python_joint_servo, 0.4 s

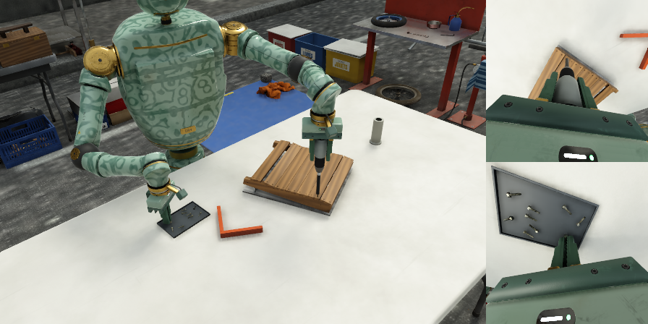R joints 41 28 -46 97 87 -126 -142, 465 -183 18, -1 0 -100, 77 -63 0, 3. L joints 86 28 -62 57 113 -127 39, 629 277 212, 0 0 -100, -50 -87 0, 36. Torso joints 304. Base. Camera 1468 -292 893, -77 30 -57, 40 92 -6
right.servo_j([0.724, 0.487, -0.800, 1.692, 1.514, -2.194, -2.479])
right.gripper.move(0.003)
left.servo_j([1.497, 0.491, -1.074, 0.994, 1.976, -2.220, 0.681])
left.gripper.move(0.036)
torso.move(0.304)
base.move(0.000, 0.000, 0.000)

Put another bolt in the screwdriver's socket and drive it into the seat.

right.servo_j([0.720, 0.492, -0.800, 1.698, 1.516, -2.193, -2.478])
right.gripper.move(0.008)
left.servo_j([1.497, 0.495, -1.074, 0.995, 1.981, -2.224, 0.681])
left.gripper.move(0.026)
